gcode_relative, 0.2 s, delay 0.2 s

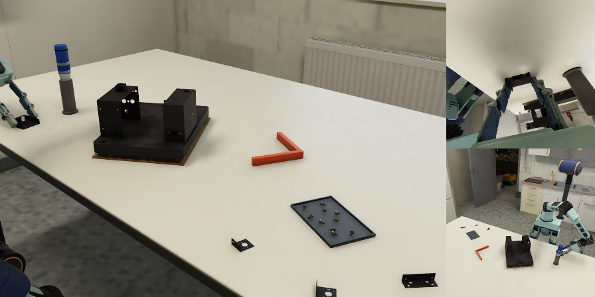R 331 246 24, 12 -69 -71, 98 17 0, 55. Base. Camera -207 -1054 514, 66 62 -42, 68 -73 0

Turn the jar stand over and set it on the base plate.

G91 G1 X0.0 Y0.0 Z1.0 A0.0 B0.0 C0.0 S45.2
